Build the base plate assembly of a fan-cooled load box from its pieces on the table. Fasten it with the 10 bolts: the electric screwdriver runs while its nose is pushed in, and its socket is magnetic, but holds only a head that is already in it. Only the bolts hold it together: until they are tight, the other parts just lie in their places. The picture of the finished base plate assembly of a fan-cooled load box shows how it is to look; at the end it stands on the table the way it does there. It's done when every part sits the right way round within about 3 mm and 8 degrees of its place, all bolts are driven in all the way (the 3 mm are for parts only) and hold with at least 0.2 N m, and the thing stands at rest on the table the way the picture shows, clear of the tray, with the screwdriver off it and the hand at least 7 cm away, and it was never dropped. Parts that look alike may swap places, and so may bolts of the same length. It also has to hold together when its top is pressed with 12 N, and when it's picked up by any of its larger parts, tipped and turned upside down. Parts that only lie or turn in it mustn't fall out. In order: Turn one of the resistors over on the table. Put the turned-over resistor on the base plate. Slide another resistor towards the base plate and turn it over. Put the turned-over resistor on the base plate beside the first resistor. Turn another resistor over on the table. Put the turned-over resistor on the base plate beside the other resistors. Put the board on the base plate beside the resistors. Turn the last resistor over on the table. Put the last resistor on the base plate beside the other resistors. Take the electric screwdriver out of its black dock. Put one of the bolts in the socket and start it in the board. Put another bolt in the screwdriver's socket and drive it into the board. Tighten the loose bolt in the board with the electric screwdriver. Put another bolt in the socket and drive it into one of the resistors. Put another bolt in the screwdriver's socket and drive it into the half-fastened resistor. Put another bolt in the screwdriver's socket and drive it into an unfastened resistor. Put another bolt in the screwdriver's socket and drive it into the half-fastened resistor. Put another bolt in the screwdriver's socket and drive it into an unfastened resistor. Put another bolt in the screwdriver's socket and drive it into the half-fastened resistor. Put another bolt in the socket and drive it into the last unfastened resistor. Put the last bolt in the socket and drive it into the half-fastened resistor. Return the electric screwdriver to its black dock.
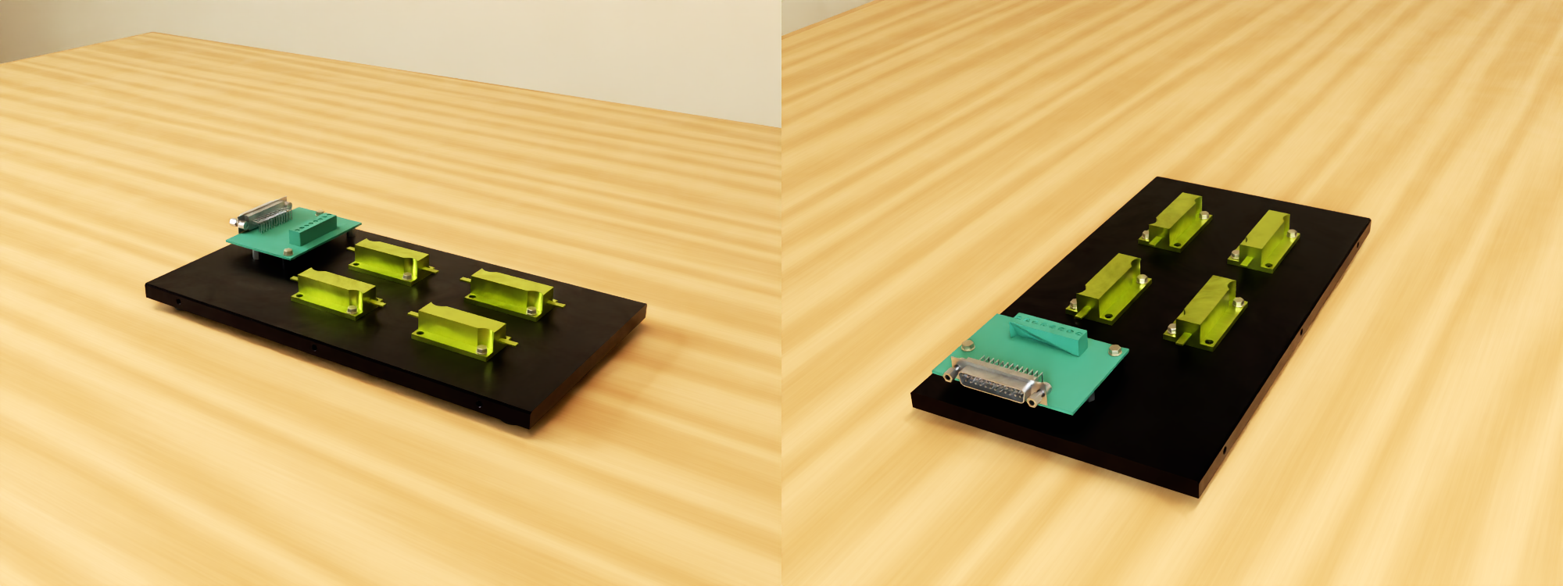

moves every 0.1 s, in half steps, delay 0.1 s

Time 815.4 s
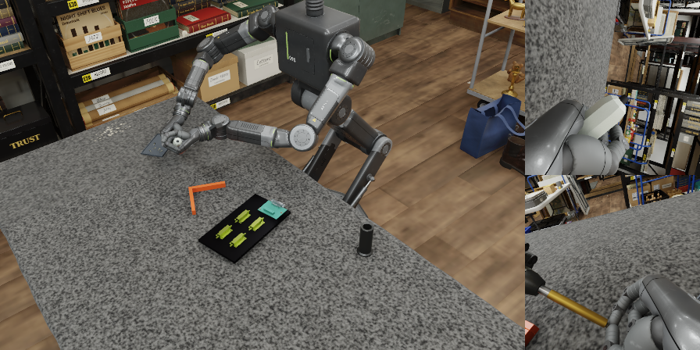C538 R406771643529566431406507467000t518540605i520553607m507545563r490543556l478542551e435724760 L402734612410456498528440575000t535436602i520461566m506462566r490466562l478468559e525745616

R508488488
hold
hold
Li501491493l500491489
R505492495
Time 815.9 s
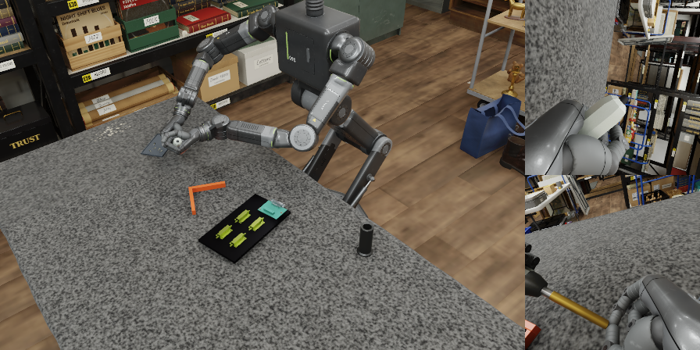C538 R406770643529566431406507467000t518540605i520553607m507545563r490543556l478542551e435724759 L402734612410456499528440575000t535436602i520461566m506462566r490466562l478467559e525745616

R502494498
R500496500
R498496502
R498498502
hold
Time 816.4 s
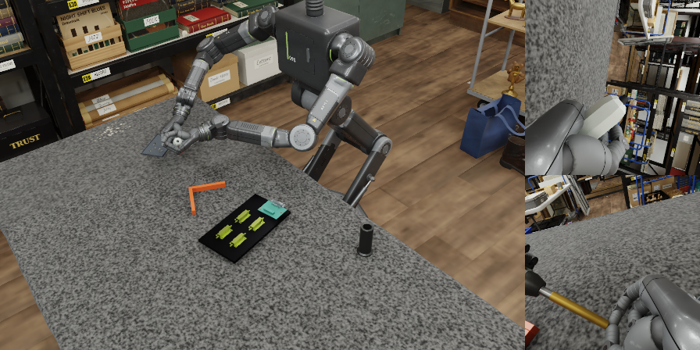C538 R405770644530566431406507466000t518540605i520553607m507545563r490543556l478542551e435724760 L402734613410456498528440575000t535436602i520461566m506462566r490466562l478467559e525745616

R500498500
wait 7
Ll500491488
hold
hold
hold
Lm499490494
hold
hold
hold
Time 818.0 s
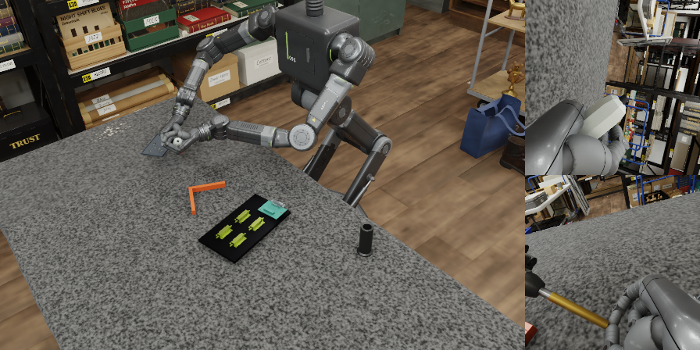C538 R405771644530566431406507466000t518540605i520553607m507545563r490543556l478542551e435723760 L402734613411455498528441575000t535436602i520461566m505462566r490466562l478468559e525745617

hold
Lm500491493
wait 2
Lr500492494
Rt502508495i501492495
Rt501502499i500498499
Rt500499500i500501500
Rt500498500i500502500
Rt500498500i500503500
Rt500497500i500503500
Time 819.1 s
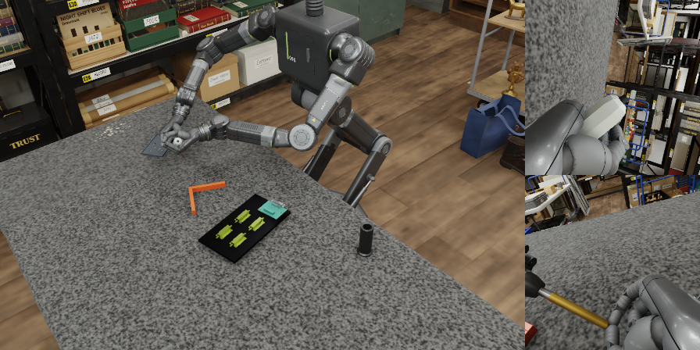C538 R405771644530566431406507466000t518539605i520553607m507545563r490543556l478542551e435723760 L402734613411455498528441575000t535436602i520461566m505462566r491466562l478468559e525745617

Rt500497500i499503500
Rt501497500 Lm500491493r499493493
R504498499
Rt501498501
L504496497l499491489
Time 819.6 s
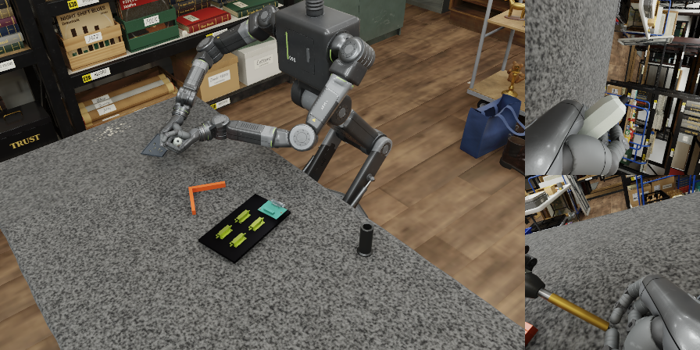C538 R405771644530566431406507466001t517535605i519557607m507545563r490543556l478542551e435723760 L402734613410456498528440575000t535436602i520461566m505462566r491466561l478468558e525745617

Ri500501500m500500501r500499501l500500501 L507490491
L515484479500498498500e507496479
Rt500501500m500499505r500499502l500500502 L534472462493494495500r499492494
R502494500i500501501m500500506r500499506l501498504 L556466448484488490500
R502484502500498502500i499501501m500500506r500499506 L576464434477482486500e551500443
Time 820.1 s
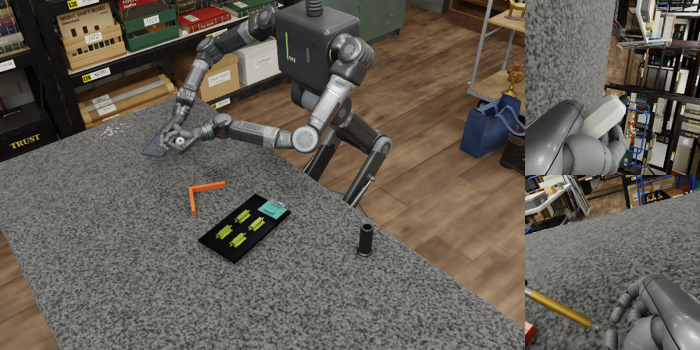C538 R405771644530565431406507466001t518535606i519558607m507544566r490542557l478542552e435724760 L406731608410457497525442577000t535436602i520461566m505462566r491466562l477468558e527745613

R504468501t499500501m500500506r500499503l501498505 L585468429474480480500
R502442500500496502500r500500502l500499504 L589470424472478478500l500491489
R501420496503496504500r500500502l501499503 L589472426470478481500e561488443
R502404489503494506500m499500502l500500502 L587472429470478481500
R510402478503490508500r500500502 L584472431470478481500r498493493
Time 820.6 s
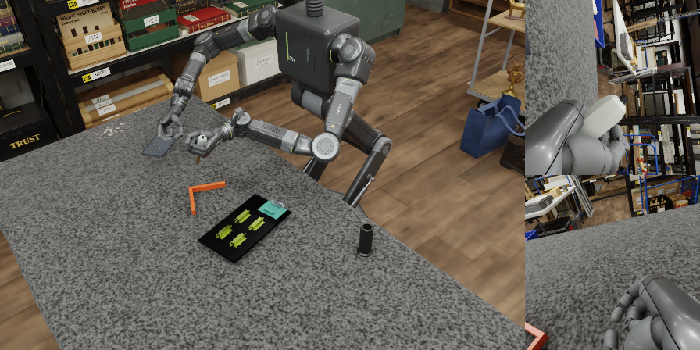C538 R405758643530567432407505464002t517535607i518559608m507544573r490541564l479539559e433719761 L427725590405471489501460592000t535436602i520461566m506462566r491466562l478468558e542744598

R529410453502486510500r500500502e476468467 L579476430470478481500
R545430430504482512500 L577482428470478481500
R554458414504480513500m500500501r500499501 L576488431472476480500e554476460
R557482407505480515500 L574494435472476480500r499492494
R557492403503480516500 L570500435470478481500
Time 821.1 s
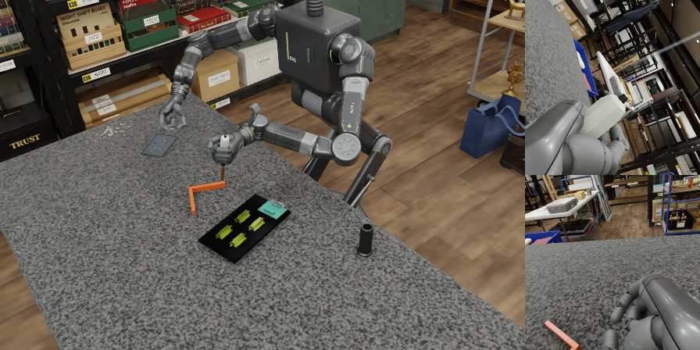C538 R414742628533572439413498451002t517535607i518559608m506544574r490540566l478539560e427713751 L447721572404484476478485597000t535436602i520461566m506462566r490466561l478468558e558739587

R556494401500480514500 L568512436470480481500m500490494
R553496404500482514500e498504405 L561530439475482482500
R553496406501482516500 L550544449481484485500
R553494404499482516500 L530550471488490492500e520500501
R553494404498480514500 L509544490
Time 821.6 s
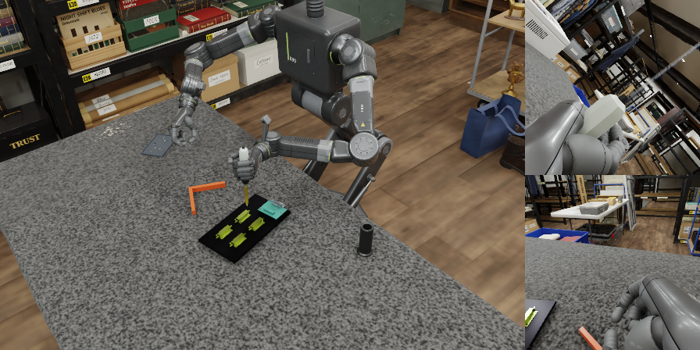C538 R428741604533577445424487437002t517535607i518559608m506544574r490540566l478539560e426715727 L462729557407492464463510592000t535436602i520461566m506462566r490466561l478468558e571736583

R551496404498480514500 L498530500r500492494
R552498400498482514500 L496518503
R552502400496482515500e534488401
R551508404494482515500
R551526414495480517500
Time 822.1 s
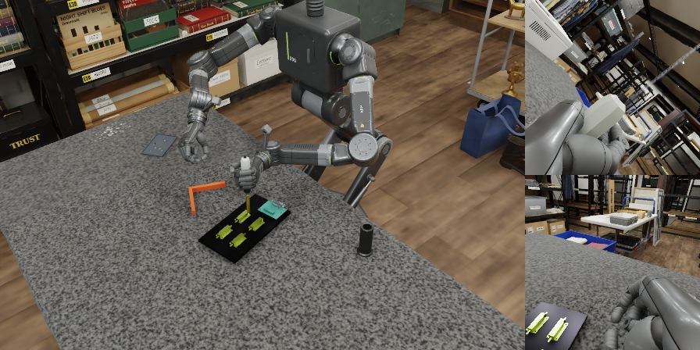C538 R441742578532580450438478425002t517535607i518559608m506544574r490540566l478539560e433713702 L462735556407491463462511592000t535436602i520461566m506462566r491466561l478468558e571738584

R547548427494482515500
R532572452496484513500
R518594477495488509500 L501496504500500498500
R504600497495492507500e528530483 Lr498492494
R499592506497494505500
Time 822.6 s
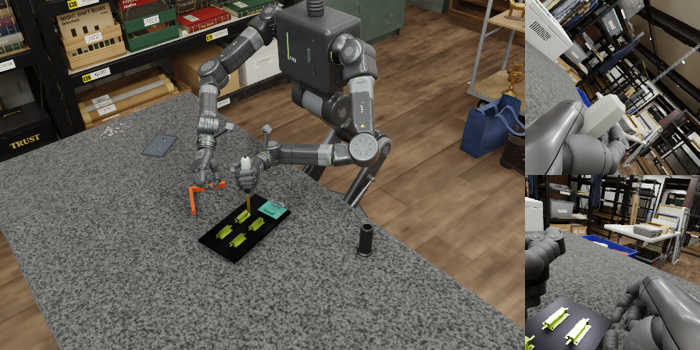C538 R450759564530582452452469418002t517535607i518559608m506544574r490540566l478539560e444716686 L462735556407492463462511592000t535436602i520461566m506462566r491466561l478468558e571738584

R497566507 Lm499491493
R497538505498498502500
R499516504 L500496502
hold
hold
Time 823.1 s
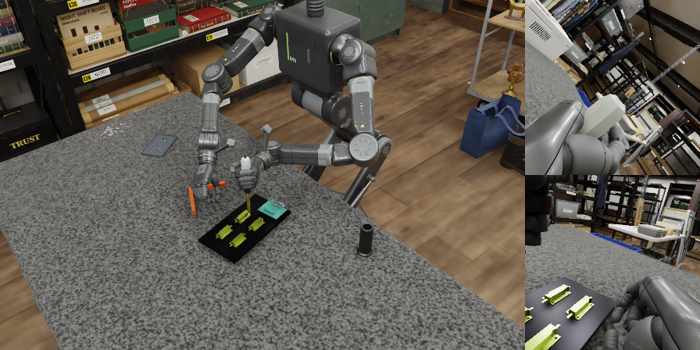C538 R449772565530582451455467417002t517535607i518559608m506544574r490540566l478539560e447719684 L462735556407492463462511592000t535436602i520461566m505462566r490466561l478468558e571738584

Lr499492494
hold
hold
Lm500490494
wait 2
Ll500490490
hold
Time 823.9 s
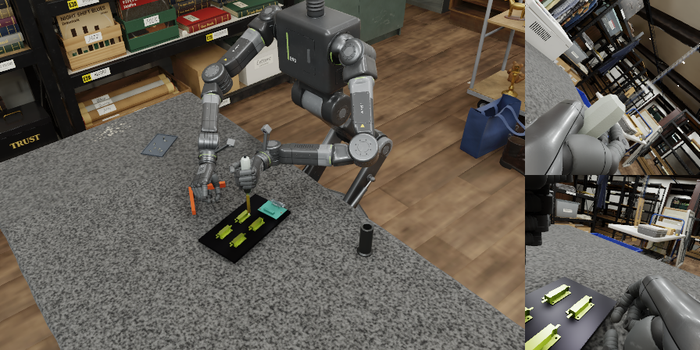C538 R449772565530582451455467417002t517535607i518559608m506544574r490540566l478539560e448719684 L462735556407492463462511592000t535436602i520461566m505462566r490466562l478468558e571738584

Lr500492494
hold
Ll500491489
hold
hold
hold
Lr499493494
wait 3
Lr498493493l499491489
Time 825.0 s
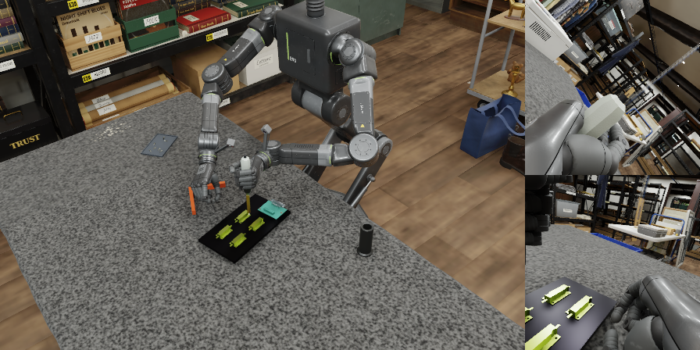C538 R449771565530582451455467417002t517535607i518559608m506544574r490540566l478539560e447719684 L462735556407492463462511592000t535436602i520461566m505462566r491466562l478467559e571738584

hold
hold
hold
Lm499491493
hold
hold
Lm500491493
Lr500492494
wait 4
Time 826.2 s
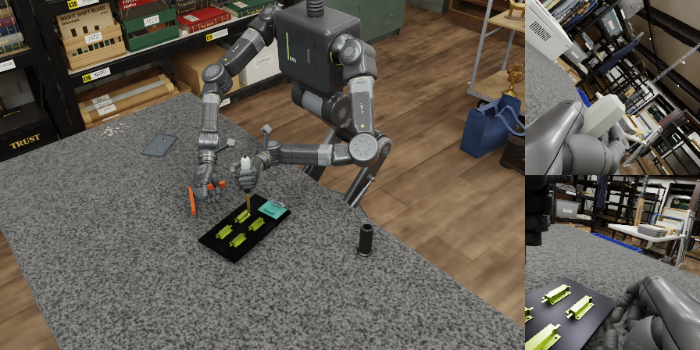C538 R449771565530582451455467417002t517535607i518559608m506544574r490540566l478539560e447719684 L462735556407492463462511592000t535436602i520461566m505462566r491466561l478467559e571738584

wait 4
Ll500491489
hold
Lr498492494
hold
hold
